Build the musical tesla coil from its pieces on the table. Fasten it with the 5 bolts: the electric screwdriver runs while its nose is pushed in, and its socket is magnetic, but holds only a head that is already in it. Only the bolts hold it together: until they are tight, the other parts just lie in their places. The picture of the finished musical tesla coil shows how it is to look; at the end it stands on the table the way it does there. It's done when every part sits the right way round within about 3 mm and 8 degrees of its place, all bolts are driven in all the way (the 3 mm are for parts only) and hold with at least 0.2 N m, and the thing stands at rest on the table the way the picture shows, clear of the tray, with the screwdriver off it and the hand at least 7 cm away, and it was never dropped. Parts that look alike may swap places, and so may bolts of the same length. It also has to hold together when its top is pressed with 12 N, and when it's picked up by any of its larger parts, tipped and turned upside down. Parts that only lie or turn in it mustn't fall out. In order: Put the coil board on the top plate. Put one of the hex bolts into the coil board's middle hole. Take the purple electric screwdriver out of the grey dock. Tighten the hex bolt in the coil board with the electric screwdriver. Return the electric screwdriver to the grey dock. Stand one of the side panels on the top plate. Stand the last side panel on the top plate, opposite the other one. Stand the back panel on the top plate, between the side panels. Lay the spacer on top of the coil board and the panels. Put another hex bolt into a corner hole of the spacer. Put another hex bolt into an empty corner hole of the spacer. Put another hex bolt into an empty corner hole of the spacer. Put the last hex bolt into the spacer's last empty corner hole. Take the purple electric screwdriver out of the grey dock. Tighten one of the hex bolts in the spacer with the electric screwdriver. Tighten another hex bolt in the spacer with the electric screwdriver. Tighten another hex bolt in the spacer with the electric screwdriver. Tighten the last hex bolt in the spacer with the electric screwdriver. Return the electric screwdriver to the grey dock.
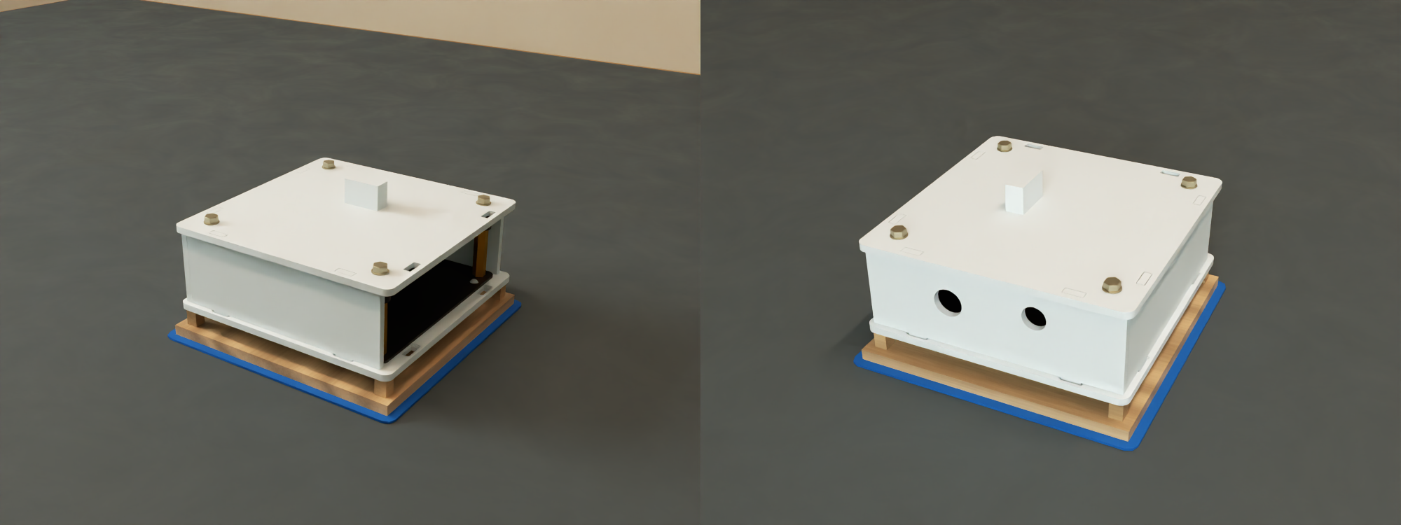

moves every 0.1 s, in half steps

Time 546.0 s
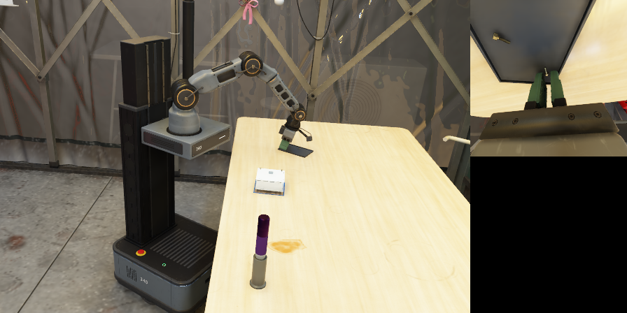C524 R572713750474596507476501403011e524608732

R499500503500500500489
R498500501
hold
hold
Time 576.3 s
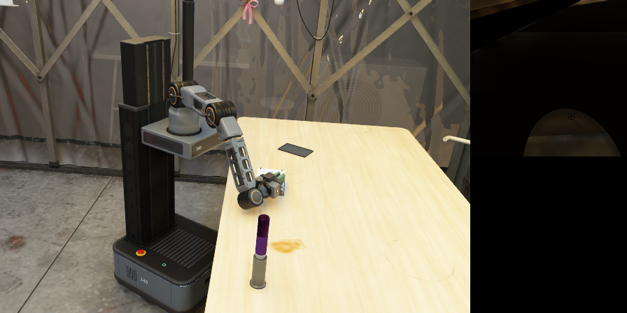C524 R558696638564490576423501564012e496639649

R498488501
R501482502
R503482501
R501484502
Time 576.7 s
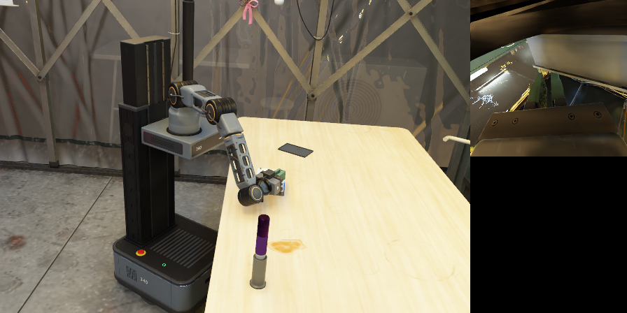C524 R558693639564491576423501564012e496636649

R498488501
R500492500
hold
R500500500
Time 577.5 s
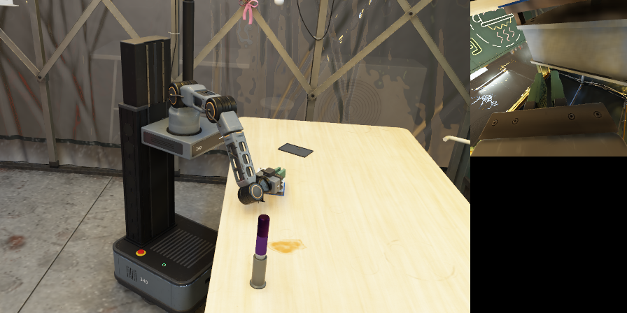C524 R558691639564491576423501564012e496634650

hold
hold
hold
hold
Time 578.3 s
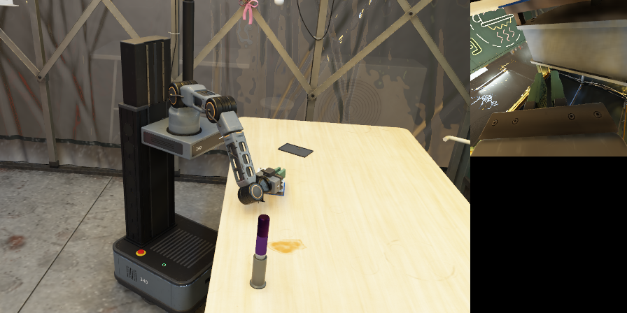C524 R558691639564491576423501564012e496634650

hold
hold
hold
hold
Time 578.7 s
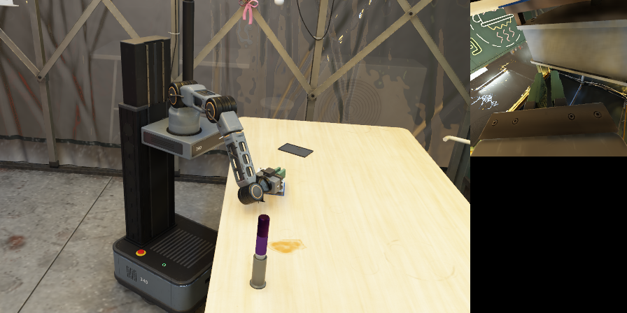C524 R558691639564491576423501564012e496634650

hold
hold
hold
hold
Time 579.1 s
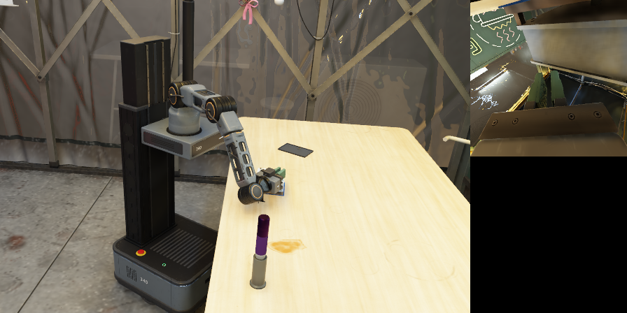C524 R558691639564491576423501564012e496634650

hold
hold
hold
hold
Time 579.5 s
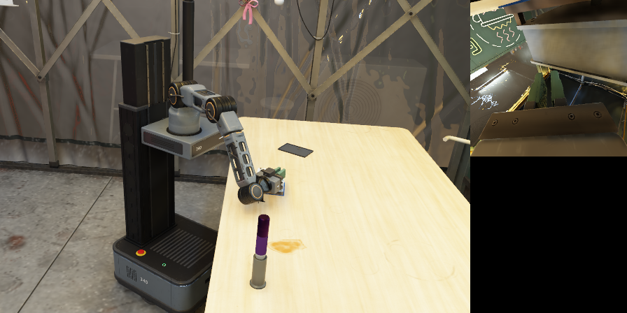C524 R558691639564491576423501564012e496634650

hold
hold
hold
hold
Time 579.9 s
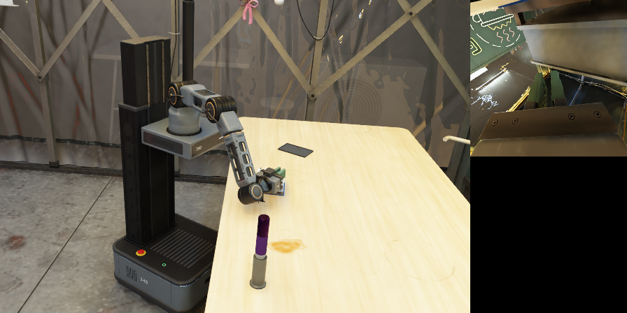C524 R558691639564491576423501564012e496634650

hold
hold
hold
hold
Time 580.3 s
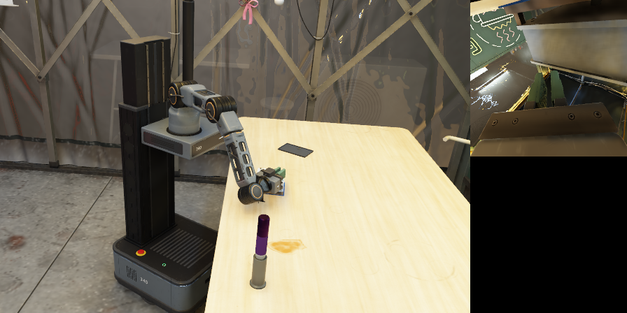C524 R558691639564491576423501564012e496634650

hold
hold
hold
hold
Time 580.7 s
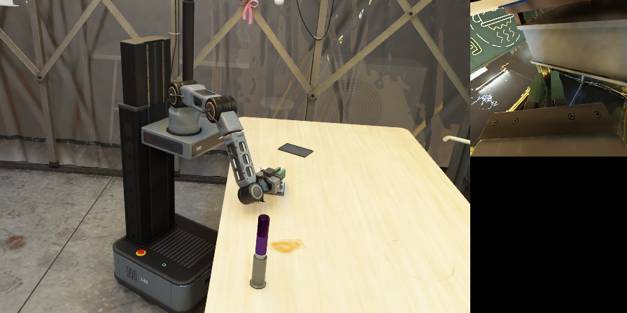C524 R558691639564491576423501564012e496634650

hold
hold
hold
hold
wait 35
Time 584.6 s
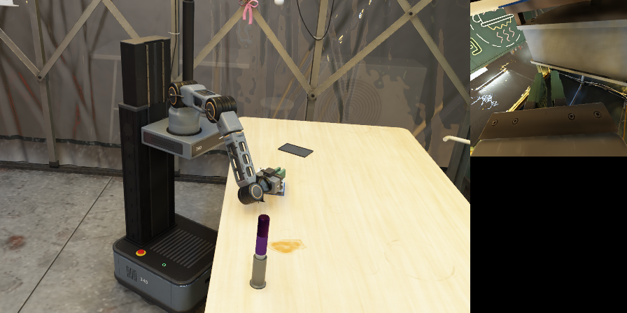C524 R558691639564491576423501564012e496634650

R502498506497500502505
R508490526488502503500
R512480552477502505512
R517470573469500508500
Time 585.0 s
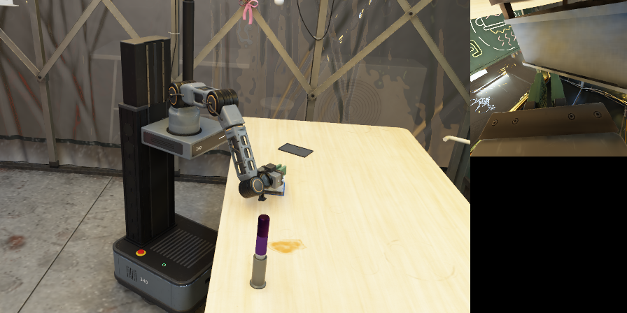C524 R560689645565499576424504565012e498625652

R520468582466500510517
R523470590464500514500
R524476594464500519500
R526484595469504525500
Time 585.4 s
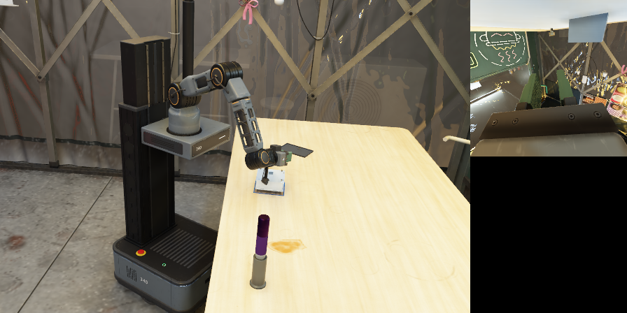C524 R565683664564526573423513563029e500602665

R531492595472508530500
R535500594476512537500
R538504590481516541505
R535508590481520541500
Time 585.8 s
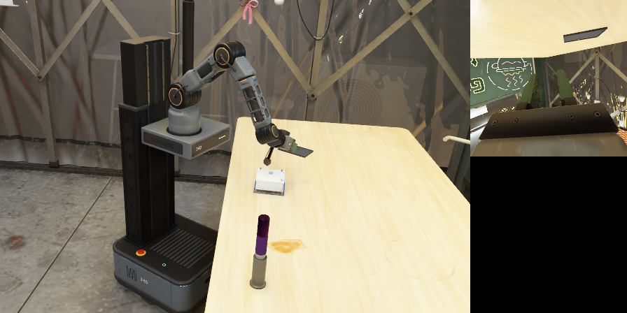C524 R572683685558554560427503568029e502588683

R531510587479520538500
R528516590481516534500
R524522592482512531505
R525526596483506528497
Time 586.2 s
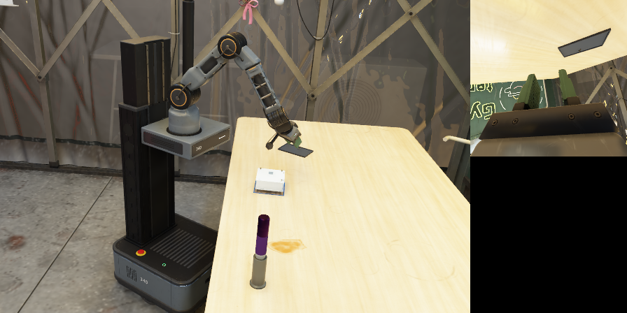C524 R579687705547576545436495577035e505583699

R523528597485502524500
R524532594487502523500
R526536591485504522500
R529536588486508519500
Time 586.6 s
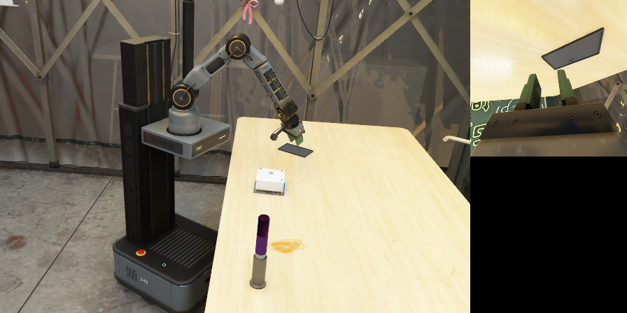C524 R584694726533588534438493578031e512587712

R533538586487512516500
R535542582485516514500
R535544580485518510500
R533538572487518506500
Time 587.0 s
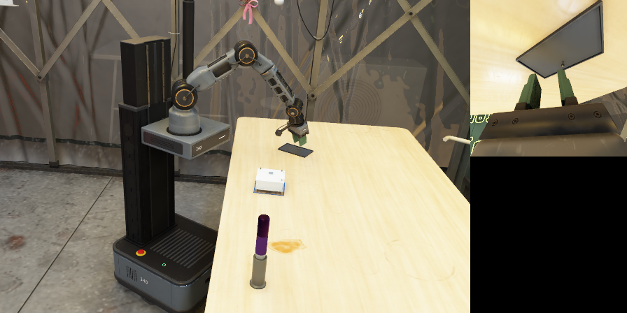C524 R592703744526594521448495585031e519597725

R528532561489516505500
R522524545492514503500
R516518532494510502500
R508508516
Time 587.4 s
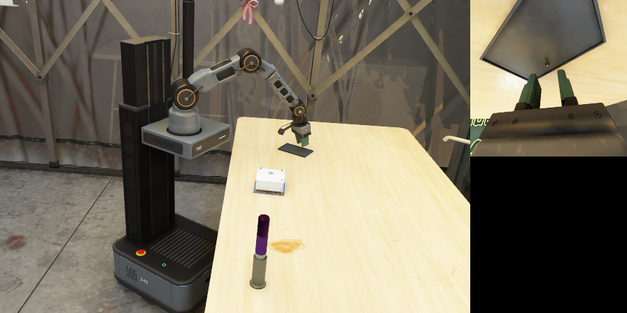C524 R597709755525596513456500590031e523605733

hold
hold
hold
R500500500
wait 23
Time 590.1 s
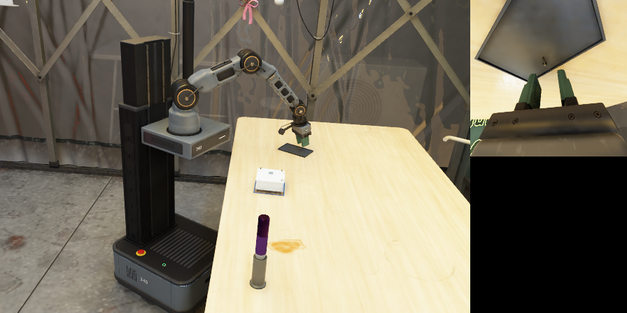C524 R597709756525596512457500590031e523606734

R500502500501500502492
R499504498498502504500
R498508497496504508482
R498510497497506509500
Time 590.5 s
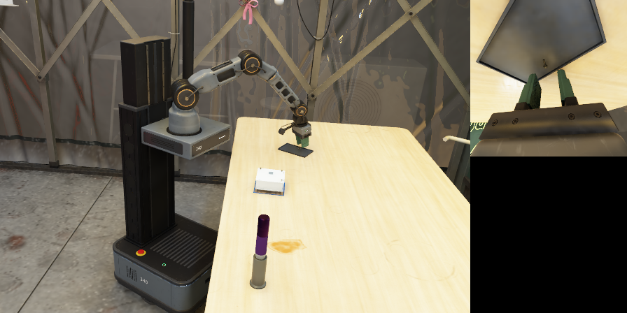C524 R597710755521597510459500591028e523607734

R501508497497504509480
R499508498497502507500
R500508500
R500508500
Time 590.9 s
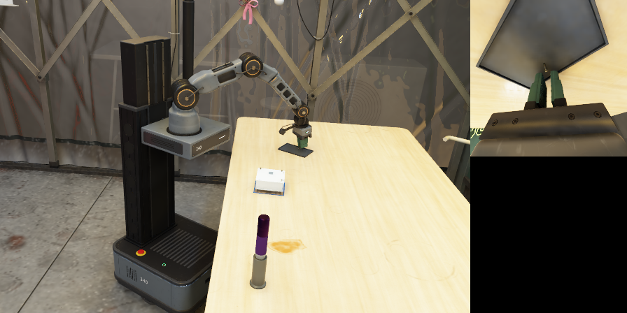C524 R597712755518598509460499592011e525610734

R500508500
R500508500
R500508500
R500506500
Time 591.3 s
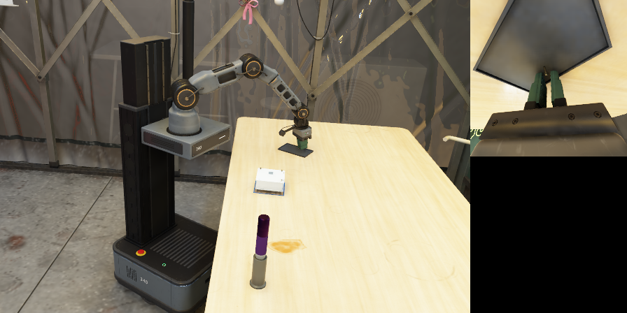C524 R597714755518598509460499592011e525611734

R500500500
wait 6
R500500500500500500489
hold
hold
hold
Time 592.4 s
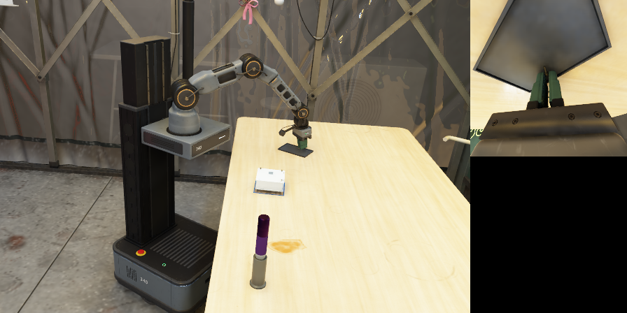C524 R597714755518598509460499592006e525611734

hold
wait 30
R499496498
R496484491501500502500
R491468482505498504500
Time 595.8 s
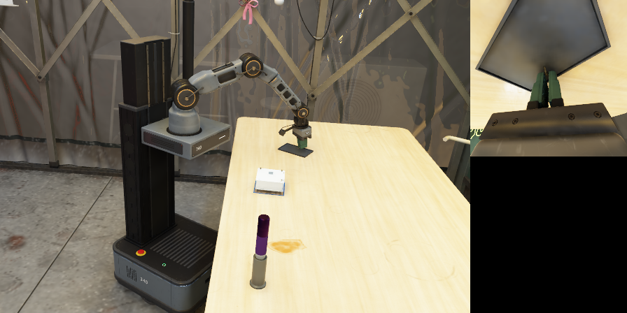C524 R597712754517598509460499592006e525609734

R479460468510496508500
R472456454515494512500
R465458439519492514500
R458458429521490517500
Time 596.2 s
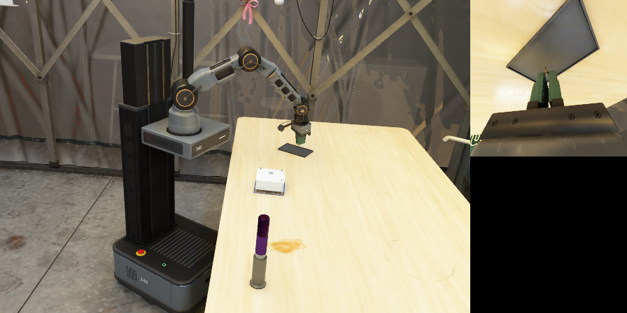C524 R591703745510598520456486589006e522601726

R456456421523488516500
R453458418525488512500
R452464416524490504500
R451470415522490493500
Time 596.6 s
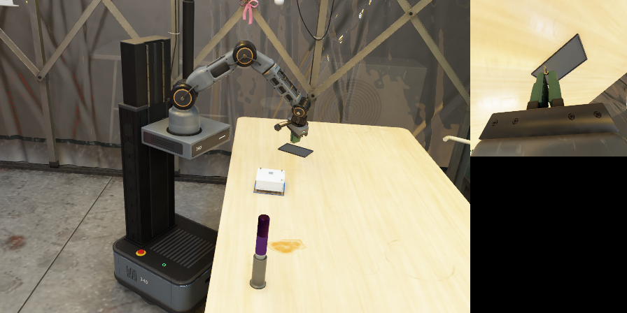C524 R581694727501593537451468581006e517593713

R451478415520490480500
R452486412519490471500
R454488411517492465500
R455486410516494463500
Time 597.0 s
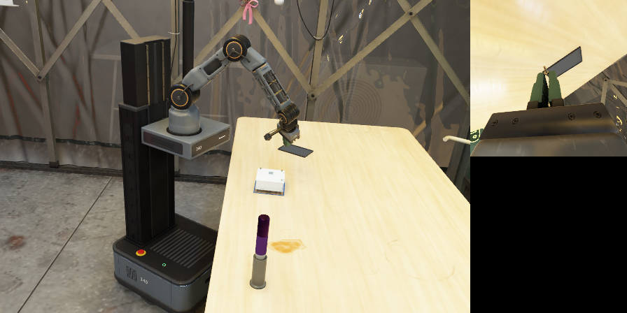C524 R571690708516585550439469573006e508585700

R452484409515494461500
R452484409514492460500
R454486411514492460500
R455488413515494461500
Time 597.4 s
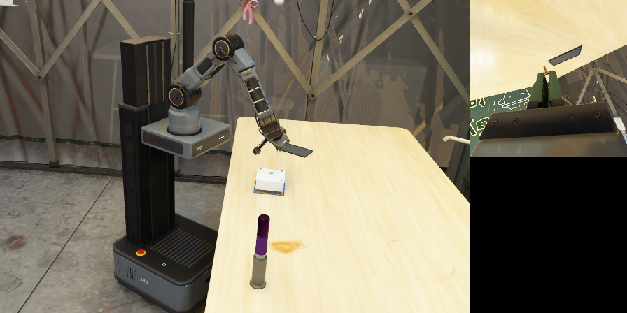C524 R560687688538571560428481567006e499583686

R455492413519492464500
R454496411525488465500
R455502413529486467500
R459506415532486469500
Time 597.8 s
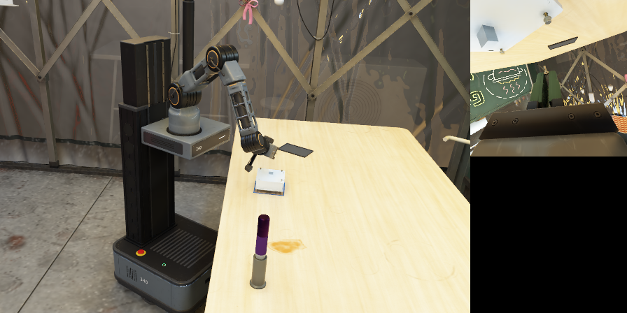C524 R550685668549547573420491559006e495592669

R460508414535484470500
R460510414536484471500
R461514423533486474500
R466516434528490477500
